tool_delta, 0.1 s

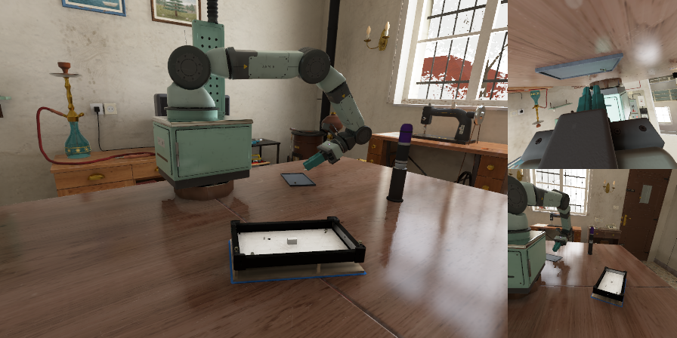R 206 246 958, -83 54 -14, 17 0 -99, 6. Camera 307, 0 27 96, 100 -2 0

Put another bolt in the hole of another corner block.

R480532478491514493498
